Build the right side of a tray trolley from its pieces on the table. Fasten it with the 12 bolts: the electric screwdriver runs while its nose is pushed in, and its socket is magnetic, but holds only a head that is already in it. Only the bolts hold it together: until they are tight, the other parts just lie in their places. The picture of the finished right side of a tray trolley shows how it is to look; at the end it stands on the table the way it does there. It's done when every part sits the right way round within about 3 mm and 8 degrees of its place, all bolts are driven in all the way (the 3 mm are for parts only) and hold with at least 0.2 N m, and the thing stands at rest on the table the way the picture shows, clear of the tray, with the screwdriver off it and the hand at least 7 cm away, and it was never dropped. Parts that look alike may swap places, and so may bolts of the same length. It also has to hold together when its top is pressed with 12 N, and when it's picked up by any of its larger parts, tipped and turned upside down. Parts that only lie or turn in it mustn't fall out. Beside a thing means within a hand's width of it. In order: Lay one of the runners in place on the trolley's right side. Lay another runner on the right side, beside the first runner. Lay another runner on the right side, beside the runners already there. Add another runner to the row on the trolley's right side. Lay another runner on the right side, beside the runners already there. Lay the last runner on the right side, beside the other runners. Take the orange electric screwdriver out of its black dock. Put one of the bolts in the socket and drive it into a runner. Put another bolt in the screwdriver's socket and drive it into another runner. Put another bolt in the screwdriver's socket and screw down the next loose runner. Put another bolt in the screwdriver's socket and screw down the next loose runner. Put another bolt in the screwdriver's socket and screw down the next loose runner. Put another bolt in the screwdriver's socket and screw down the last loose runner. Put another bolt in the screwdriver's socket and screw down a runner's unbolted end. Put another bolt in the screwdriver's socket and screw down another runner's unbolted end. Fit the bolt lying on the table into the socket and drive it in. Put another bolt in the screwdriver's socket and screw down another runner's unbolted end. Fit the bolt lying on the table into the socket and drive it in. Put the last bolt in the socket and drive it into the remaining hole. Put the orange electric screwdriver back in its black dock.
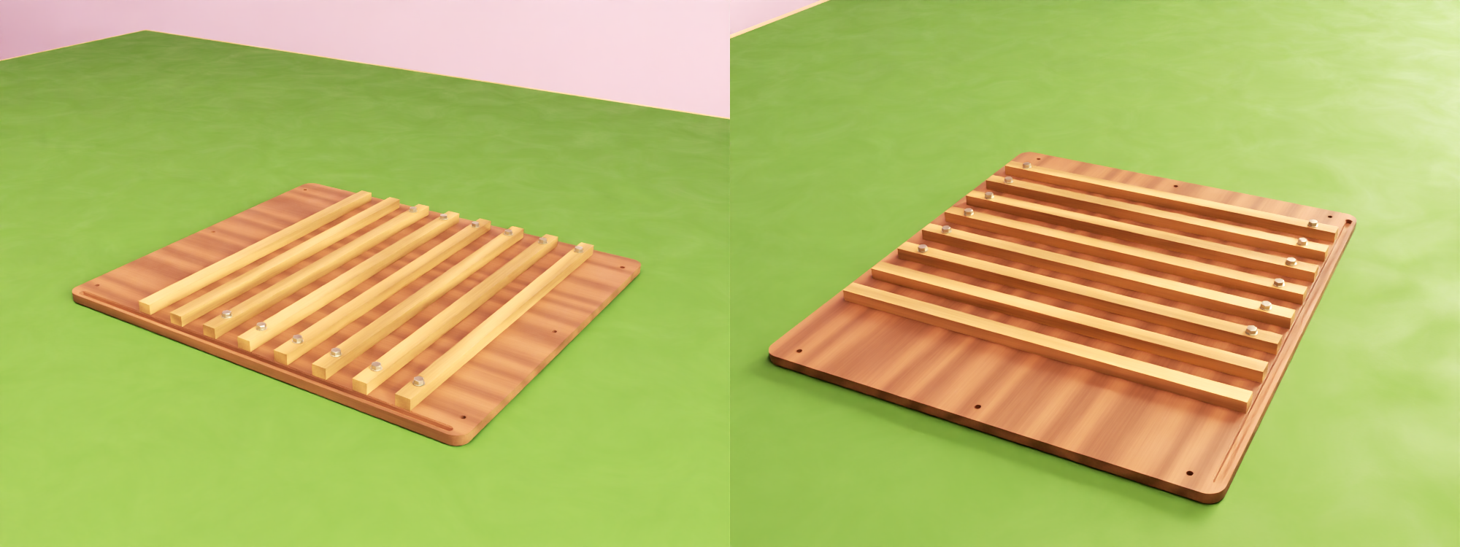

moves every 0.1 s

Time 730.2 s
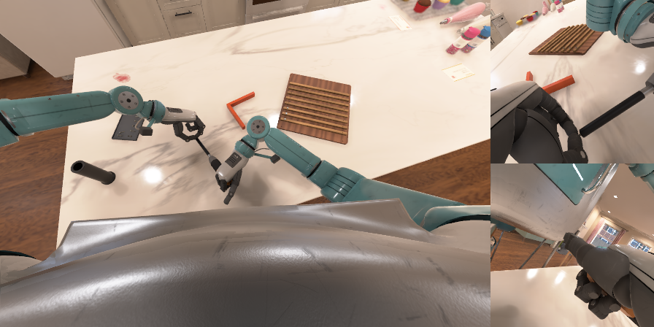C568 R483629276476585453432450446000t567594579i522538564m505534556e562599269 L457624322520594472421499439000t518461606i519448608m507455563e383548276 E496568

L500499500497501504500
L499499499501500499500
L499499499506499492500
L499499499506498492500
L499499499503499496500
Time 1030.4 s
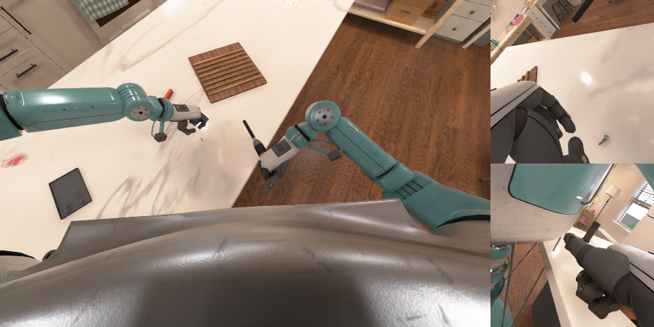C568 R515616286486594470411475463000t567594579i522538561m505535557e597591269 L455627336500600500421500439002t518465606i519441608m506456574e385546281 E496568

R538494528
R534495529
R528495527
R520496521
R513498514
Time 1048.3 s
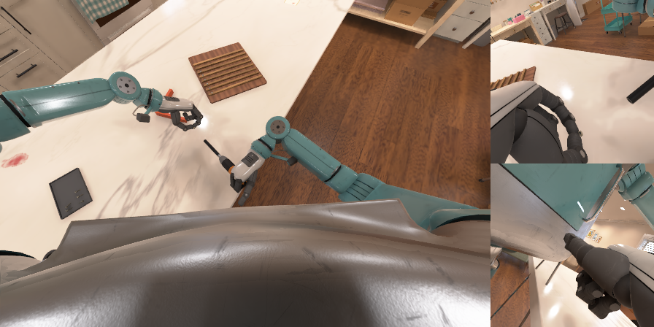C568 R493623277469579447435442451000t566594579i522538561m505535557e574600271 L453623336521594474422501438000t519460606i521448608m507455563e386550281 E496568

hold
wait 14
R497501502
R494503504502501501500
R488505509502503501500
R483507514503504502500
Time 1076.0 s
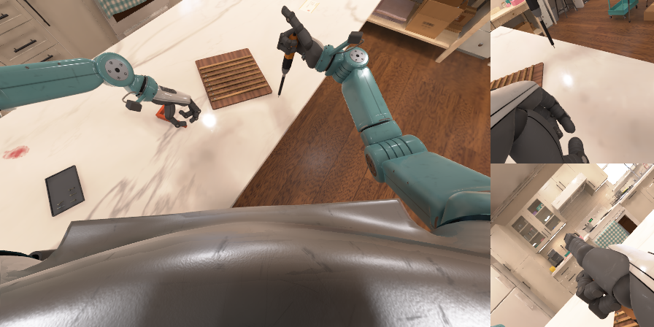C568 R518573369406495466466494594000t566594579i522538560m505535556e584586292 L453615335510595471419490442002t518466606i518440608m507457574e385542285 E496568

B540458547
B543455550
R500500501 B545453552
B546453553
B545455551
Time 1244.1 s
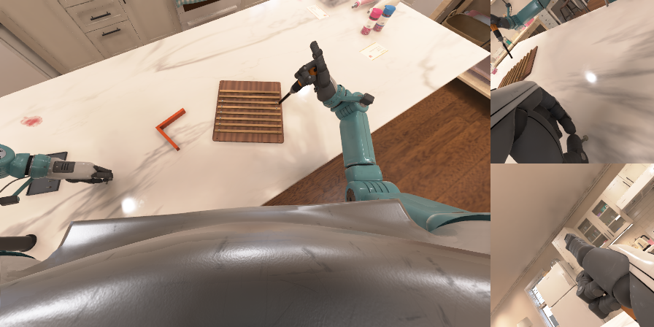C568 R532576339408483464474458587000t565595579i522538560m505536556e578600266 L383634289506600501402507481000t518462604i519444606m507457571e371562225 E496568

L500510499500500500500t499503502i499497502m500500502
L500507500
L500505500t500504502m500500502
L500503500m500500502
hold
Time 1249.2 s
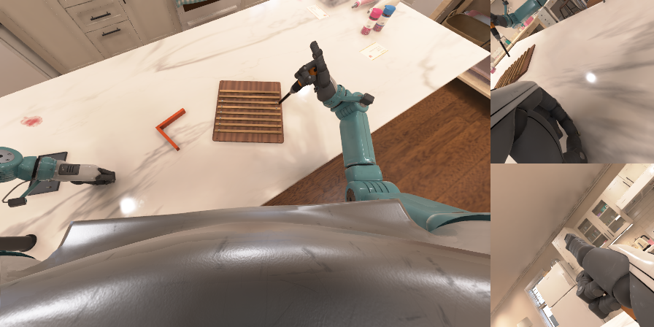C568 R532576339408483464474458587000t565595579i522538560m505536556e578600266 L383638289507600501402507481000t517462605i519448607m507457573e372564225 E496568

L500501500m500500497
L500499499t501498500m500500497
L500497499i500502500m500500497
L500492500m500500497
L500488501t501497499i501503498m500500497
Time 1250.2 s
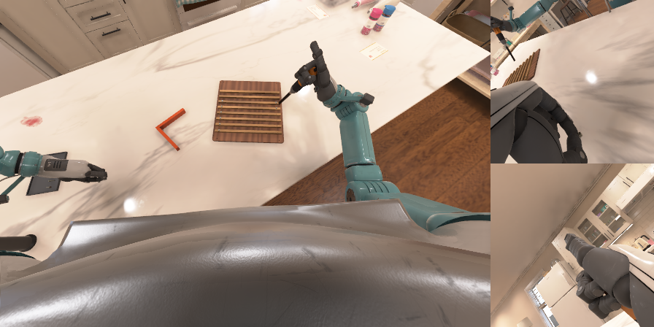C568 R532576339408483464474458587000t565595579i522538560m505536556e578600266 L383629289506600501402506481000t518461606i519449608m507457565e370558223 E496568

hold
L500500500
Lm500499499
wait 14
R498500499501500499500 L501500501
R494501497502499498500 L503500502
R487502493503498496500 L506499504499500500500
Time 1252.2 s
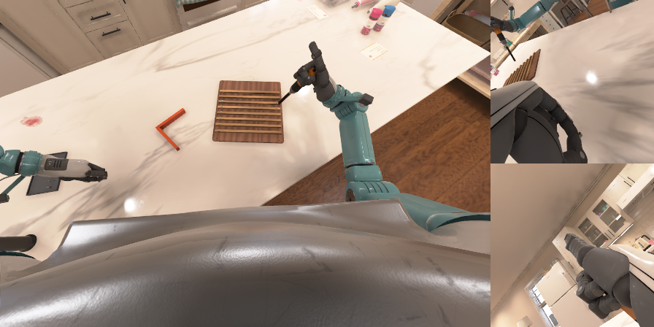C568 R531576339408485463473458586000t565595579i522538560m505536556e577600266 L383629289506600501402507481000t518461606i519449608m507455563e370558224 E496568

R477503489504497493500 L510499508498499500500
R468505484506496490500 L514498511497499500500
R461506478508494489500 L519498514497499500500
R458508473510493488500 L521498516497499500500
R457509470511493488500 L522498517497499499500
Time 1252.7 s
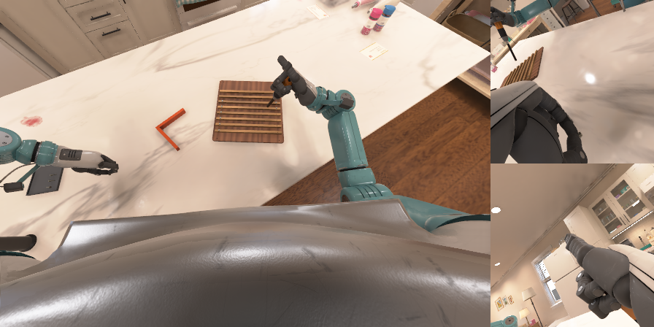C568 R513580329411505455458454578000t565595579i522538560m505536556e575602263 L391628295506600496402505479000t518461606i519449608m507455563e371561229 E496568

R458510468512492488500e499501496 L522498517497499499500
R460512466513491489500e505499499 L522498518497499500500
R462514465514491490500 L522498518496499500500
R463515463515490490500 L522498517496499500500
R464517461516489491500 L522498517497499500500
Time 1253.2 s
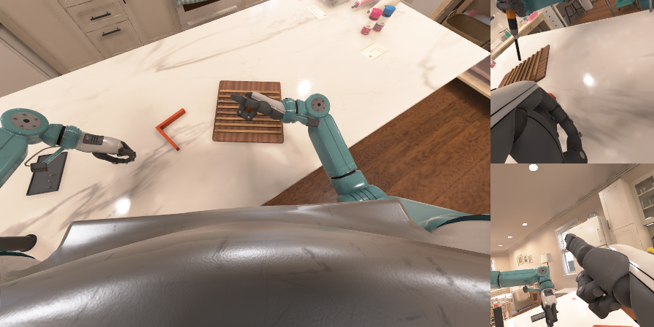C568 R493588312421530446439448560000t565595579i522538560m505536556e573603261 L402627304507599490403504477000t518461606i519449608m507455563e375569238 E496568

R466519461517489492500e496501499 L522498517497499499500
R469522460517489494500e502499501 L522498517497499499500
R471524461518489495500 L522498517497499500500
R473525461518489496500e496501500 L523498517497498500500
R474527461518489496500e498500503 L522498517496499500500
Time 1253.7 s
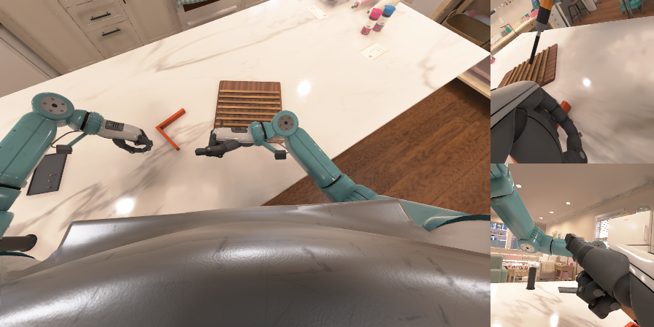C568 R476600291438556445423443529000t565595579i522538560m505536556e571603261 L415626313507598484403503475000t518461606i519449608m507455563e381574249 E496568

R476529462519489497500 L522498517496499499500
R477529463519489499500 L522497517497499499500
R479528464519489500500 L522497517497499500500
R482525468517490500500 L522498517497499500500
R486520475514492500500 L522498517497499500500
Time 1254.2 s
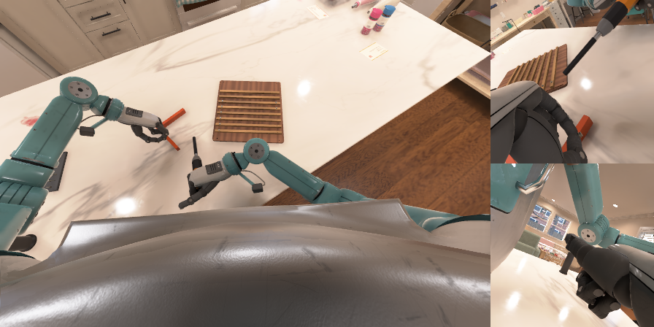C568 R463618269451576457419442490000t565595579i522538560m505536557e566605259 L428624323509597477404502473000t518461606i519449608m507455563e389578261 E496568

R490513483510494501500 L522498518497499500500
R495507491506496501500 L523498518496499499500
R498503497503499500500 L523498517496499499500
L521499516497499500500
L517499514498499500500
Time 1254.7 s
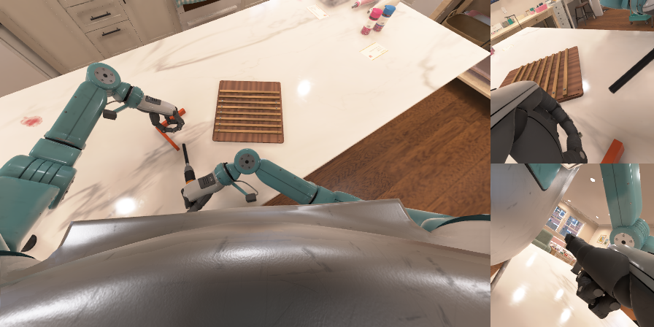C568 R460622265453579462421443479000t565595579i522538560m505536557e563605258 L440623331510595470404501471000t518461606i519449608m507455563e399578273 E496568

L514499510498499500500
L509499507
L506500504
L502500502
hold
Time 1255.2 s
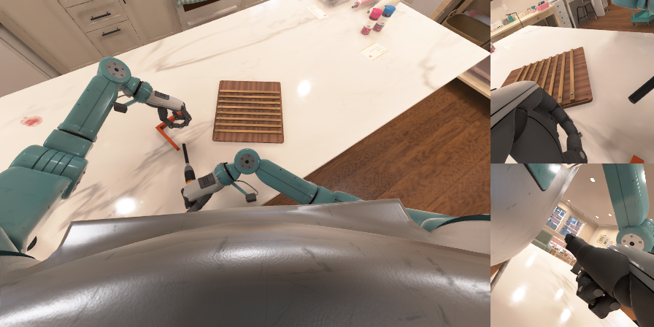C568 R460622265453579462421443479000t565595579i522538560m505536557e563605258 L445623335510594468404500470000t518461606i519449608m507455563e403578277 E496568

hold
hold
hold
hold
hold
hold
L500500500499500500500i501506496
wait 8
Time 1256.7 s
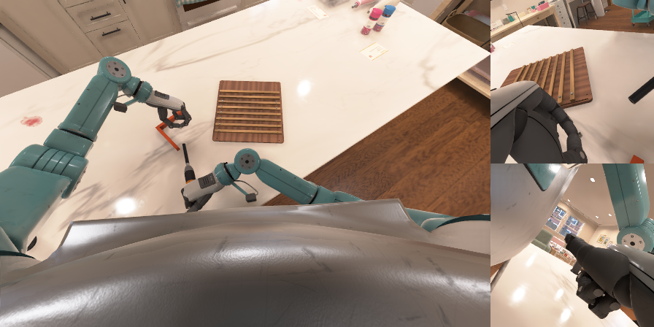C568 R460622265453579462421443480000t565595579i522538560m505536557e563605258 L444623335510594468404500470000t518461606i519449608m507455563e403578277 E496568

R500500501502500499500
R499502505503500497500
R498505512505500494500
R496509519507500489500
R495511524509500487500
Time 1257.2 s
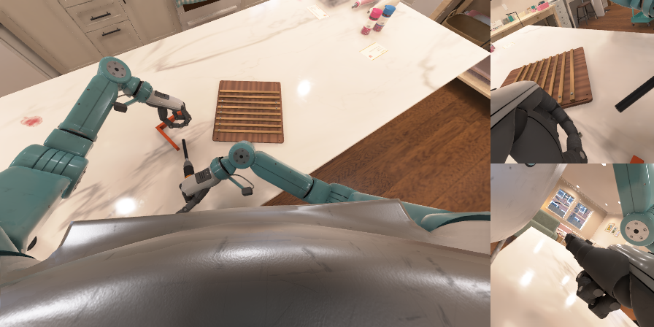C568 R459626271463587468414455475000t565595579i522538560m505536557e561603263 L444623335510594468404500470000t518461606i519449608m507455563e403578277 E496568

R494512525509500487500
R494510523508500489500
R496506519505500493500
R497503514503501497500
R498501509
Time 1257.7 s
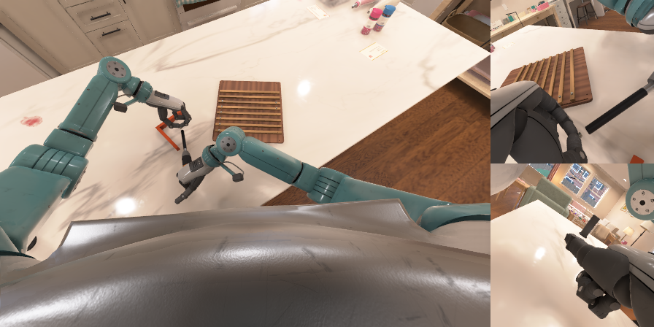C568 R458630281476594476409469473000t565595579i522538560m505536557e554599272 L444623335510594468404500470000t518461606i519449608m507455563e403578277 E496568

R498500504
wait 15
Lt500496498
hold
hold
hold
hold
hold
hold
hold
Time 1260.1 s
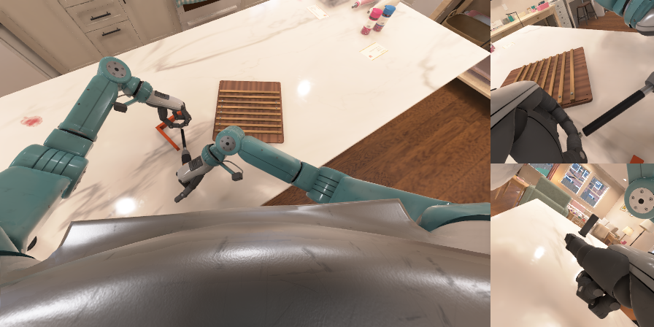C568 R457630282475594477409469473000t565595579i522538560m505536557e554599272 L444623335510594468404500470000t518461606i519449608m507455563e403578277 E496568

L500501500501499499500
L501502499501497499500
L501502499501496499500
L501502499501496499500
L501502499500497499500
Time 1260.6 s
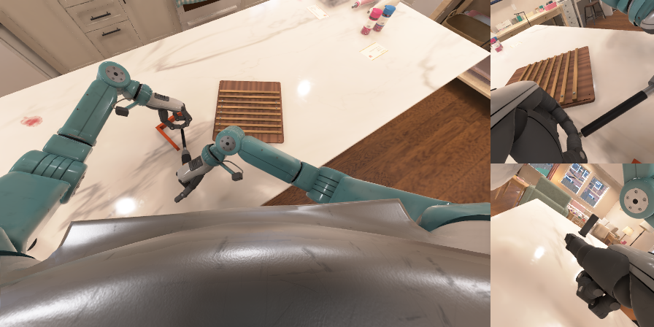C568 R457630282475594477409469473000t565595579i522538560m505536557e554599272 L445624335513594470406502465000t518461606i519449608m507455563e402579275 E496568

L500500499
L500499499
L500500498
L500500498
R500499501 L500499499t501496499
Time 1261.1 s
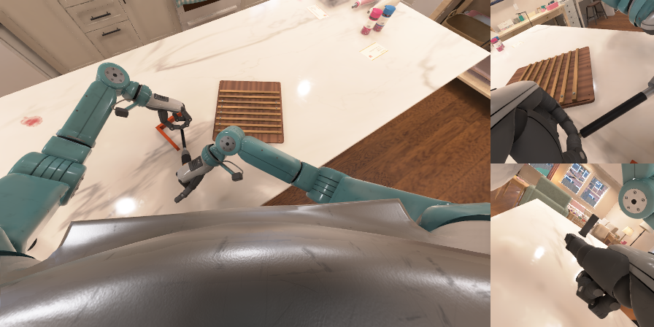C568 R457630282475594477409469472000t565595579i522538560m505536557e554599272 L445624334514594470407502465000t518461606i519449608m507455563e401580274 E496568

L500498499500500499500
L499498499501500498500
L500500499501500498500
L501501499501500498500
L502502500500500500500
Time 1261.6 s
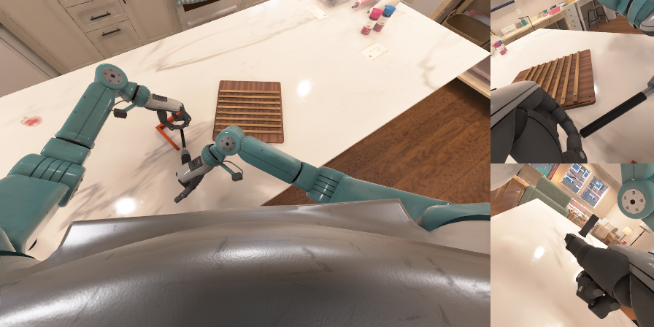C568 R457630282475594477409469472000t565595579i522538560m505536557e554599272 L445624334516594471407505464000t518461606i519449608m507455563e401580273 E496568

L502502500499500502500
L503502500499501504500
L503502499499501504500
L501501499498501504500
L500499499498501504500
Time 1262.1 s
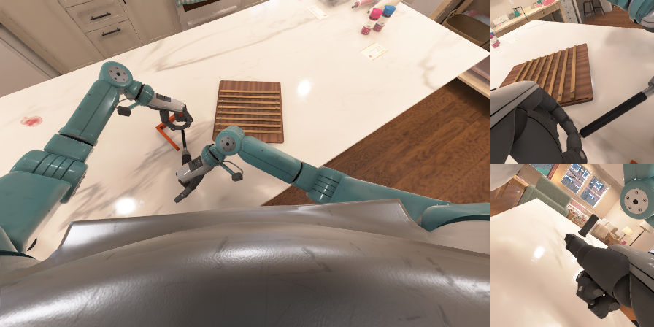C568 R457630282475594477409469473000t565595579i522538560m505536557e554599272 L445625334511594468406499465000t518461606i519449608m507455563e402579275 E496568

L499498499501500499500
L499499498503498491500
L498499498503498491500
hold
L501500500501500499500
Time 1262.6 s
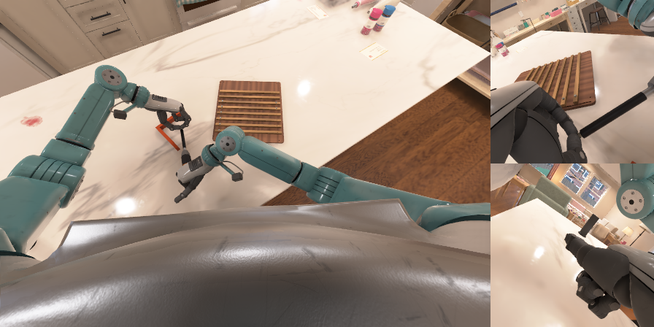C568 R457630282475594477409469472000t565595579i522538560m505536557e554599272 L445624334518594471407507464000t518461606i519449608m507455563e401580273 E496568

hold
hold
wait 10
L500500500
L500501501
L500501502
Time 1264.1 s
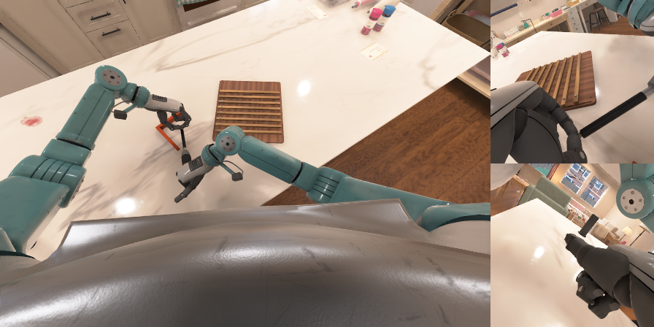C568 R457630282475594477409469472000t565595579i522538560m505536557e554599272 L445624334519594472407507464000t518461606i519449608m507455563e401580273 E496568

L500500503
L499500502500500500500
hold
L500500500
hold
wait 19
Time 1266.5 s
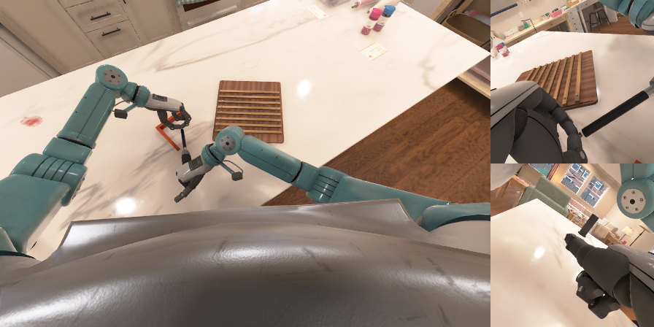C568 R457630282475594477409469473000t565595579i522538560m505536557e554599272 L445624335519594471407507464000t518461606i519449608m507455563e401580273 E496568

L500500500498500503500
L501500499496500506500
L501500499496500506500
L501500499
L500500499
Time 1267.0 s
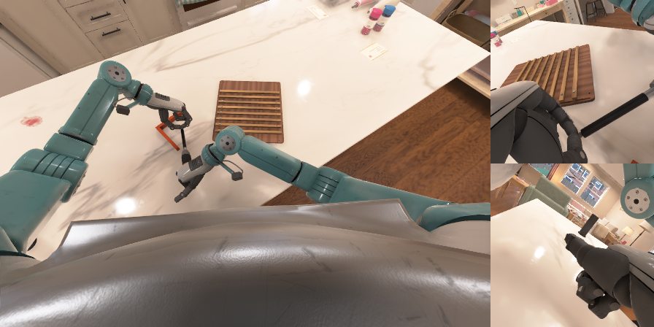C568 R457630282475594477409469473000t565595579i522538560m505536557e554599272 L445624335512594467407499464000t518461606i519449608m507455563e402579275 E496568

L500500498
hold
L501501499
L502502499500500501500
L502502499500500502500
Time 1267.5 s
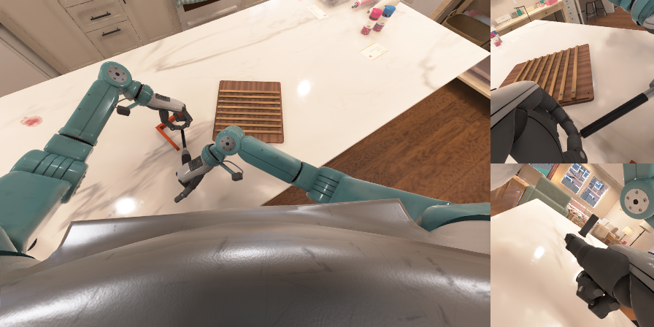C568 R457630282475594477409469472000t565595579i522538560m505536557e554599272 L445625334512594467407499464000t518461606i519449608m507455563e402579275 E496568

L501500499499501502500
L500499499499501502500
L499499499500500500500
L498498499501499498500
L498498498501499496500
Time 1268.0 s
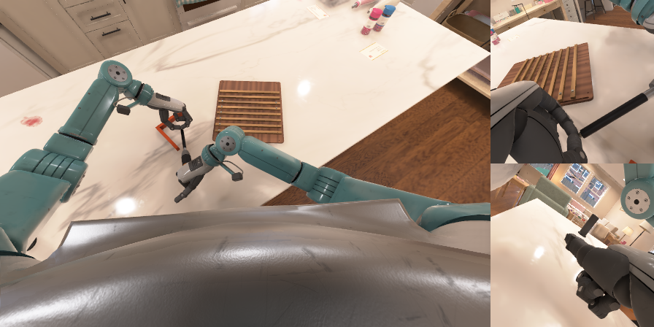C568 R457630282475594477409469473000t565595579i522538560m505536557e554599272 L445624334510594467407497464000t518461606i519449608m507455563e402579275 E496568

L499498499501499496500e495499496
L500500499502500496500
L500501499502500496500
L501501499499500501500
L502501499497501509500
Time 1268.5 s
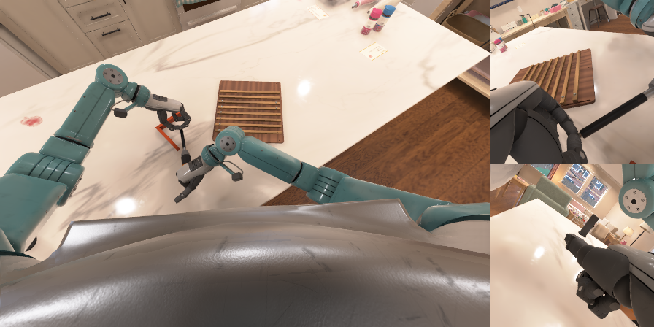C568 R457630282475594477409469472000t565595579i522538559m505536557e554599272 L445624334517594469407504463000t518461606i519449608m507455563e401579274 E496568

L503501500497501509500
L502500499498501505500
L500500499
hold
hold
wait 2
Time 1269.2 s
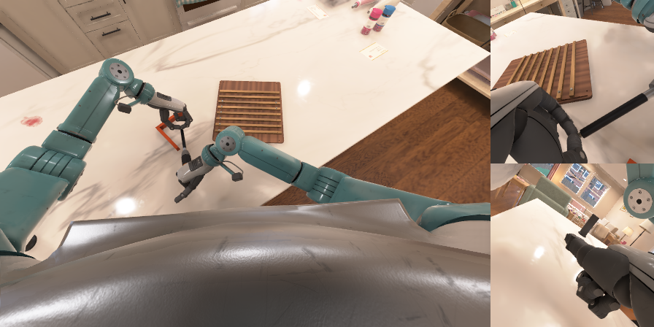C568 R457630282475594477409469472000t565595579i522538559m505536557e554599272 L445624334507594466407494465000t518461606i519449608m507455563e402578276 E496568

hold
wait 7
L500501501
L500501502
L500501503
L499500502
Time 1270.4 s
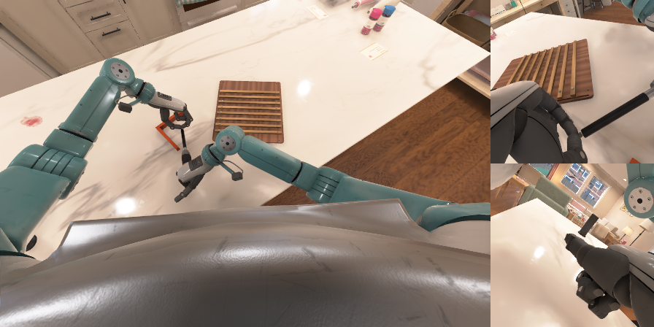C568 R457630282475594477409469473000t565595579i522538559m505536557e554599272 L445625335507594466407494465000t518461606i519449608m507455563e402578277 E496568

hold
hold
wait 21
L500500500500500498500
L500500499500500496500
L500501498499500495500
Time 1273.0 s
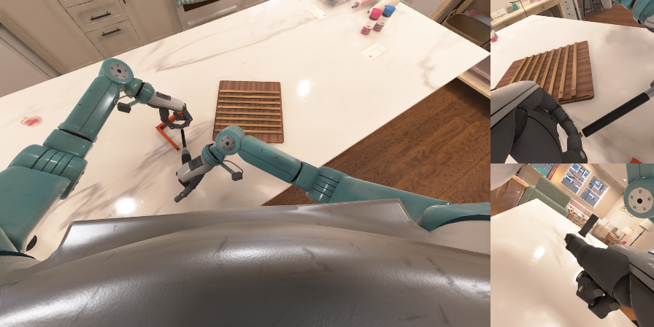C568 R457630282475594477409469473000t565595579i522538559m505536557e554599272 L445624335508594466407496465000t518461606i519449608m507455563e402578277 E496568

L500501498
L501500498
hold
L500500499
L499499499
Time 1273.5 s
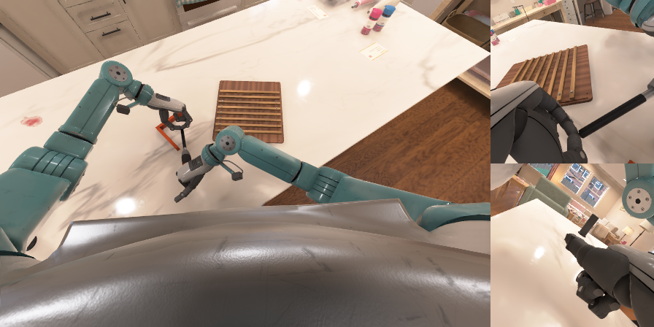C568 R457630282475594477409469473000t565595579i522538559m505536557e554599272 L445625334512593465406498465000t518461606i519449608m507455563e402578276 E496568

hold
L499498499501500499500
L499499500501500498500
L500501500501499498500
L502502500
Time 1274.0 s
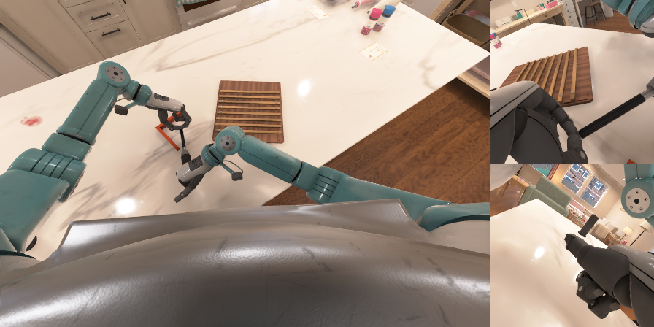C568 R457630282475594477409469472000t565595579i522538559m505536557e554599272 L445624334514593466407501464000t518461606i519449608m507455563e401579275 E496568

L502502500499500501500
L502502500498501503500
L502502500498501504500
L501501500499501505500
L500500499499501505500
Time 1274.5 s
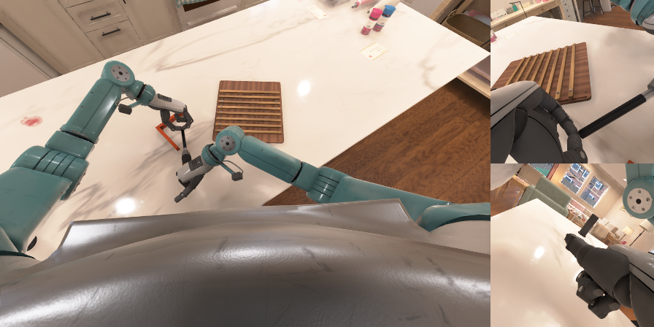C568 R457630282475594477409469473000t565595579i522538559m505536557e554599272 L445625334510593464406496465000t518461606i519449608m507455563e403578277 E496568

L500498499500500501500
L499498499502499494500
L498499499503498490500
L499500499502499493500
L500500500
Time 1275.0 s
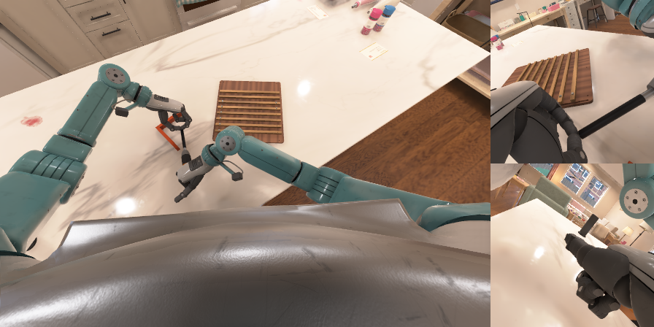C568 R457630282475594477409469473000t565595579i522538559m505536557e554599272 L445625334516593466407503464000t518461606i519449608m507455563e402579275 E496568

hold
hold
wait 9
Lt500497499i501505497
Lt500499500i500501499
Lt500501500i500499500
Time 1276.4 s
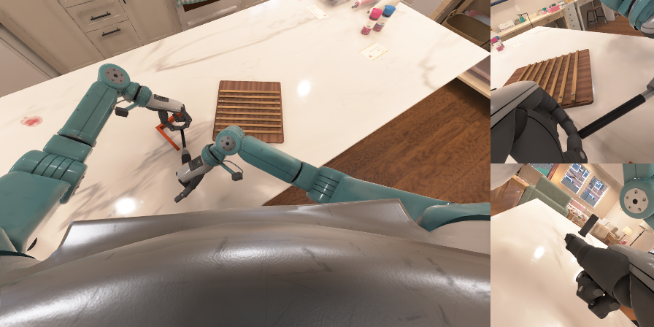C568 R457630282475594477409469473000t565595579i522538559m505536557e554599272 L445625334516593466407503464000t518461606i519449608m507455563e402579275 E496568

Lt500502500i500498500
Lt500503500i500498500
Lt500503500i499497500
Lt500506500i499493500m500501502
Lt500504500i499494500m500501506
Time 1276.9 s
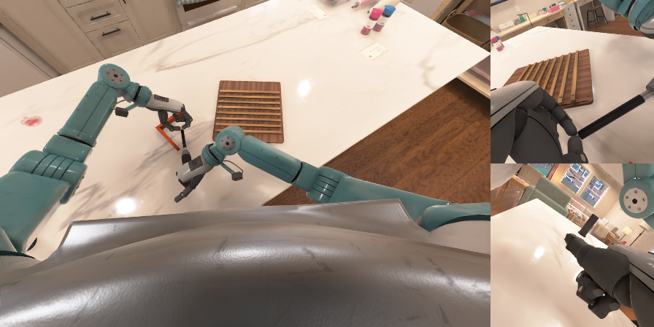C568 R457630282475594477409469473000t565595579i522538559m505536557e554599272 L445625334516593466407503464000t517464606i519446608m507455563e402579275 E496568

Lt500501500
Lm499500506
Lm499500506
hold
hold
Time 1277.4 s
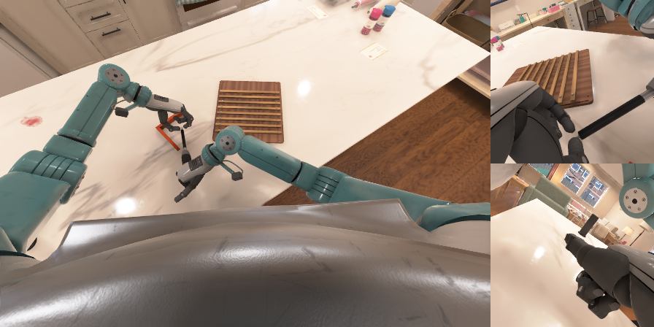C568 R457630282475594477409469473000t565595579i522538559m505536557e554599272 L445625334516593466407503464003t517466606i518440608m506456572e402579275 E496568

Lm500500502
hold
hold
hold
hold
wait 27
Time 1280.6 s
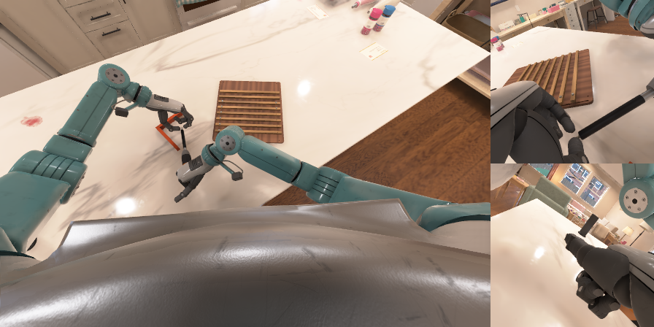C568 R457630282475594477409469473000t565595579i522538559m505536557e554599272 L445625334516593467407503464003t517466606i518440608m506457574e402579275 E496568

hold
hold
hold
hold
hold
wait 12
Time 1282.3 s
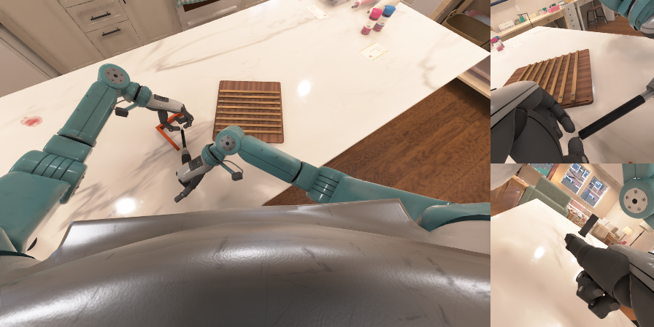C568 R457630282475594477409469473000t565595579i522538559m505536557e554599272 L445625334516593467407503464003t517466606i518440608m506457574e402579275 E496568

hold
hold
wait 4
R501499498
R502499495
R503499491
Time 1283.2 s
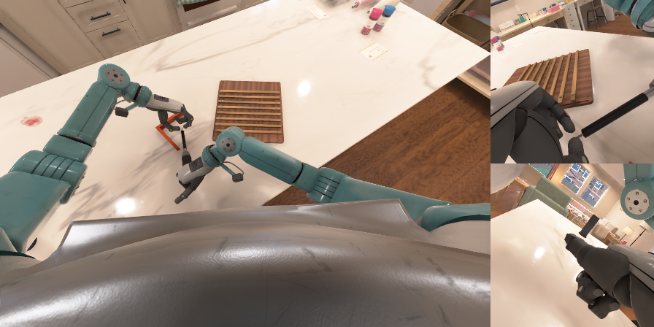C568 R458630281475594477409469473000t565595579i522538559m505536557e554599272 L445625334516593467407503464003t517466606i518440608m506457574e402579275 E496568

R504497488 L499500499
R505493489498501501500 L497499499500499500500
R506488493495503502500 L493497497501497500500
R508481502490507503500 L484492494502493501500
R509474512486510505500 L474488490502489501500
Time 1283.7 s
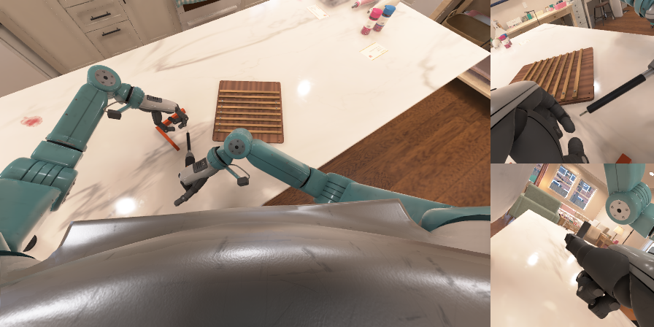C568 R460625277471591470408465480000t565595579i522538559m505536557e559601269 L442623332517593469409503459003t517466606i518440608m506457574e398579271 E496568

R510468523483512506500 L464484487502484502500
R511464530481513507500 L456482484503481503500
R513464533480513507500e513495509 L451481482503479503500
R514465534480513507500e518492514 L450482481503478503500
R515466535481514507500e521490516 L450484481503478503500
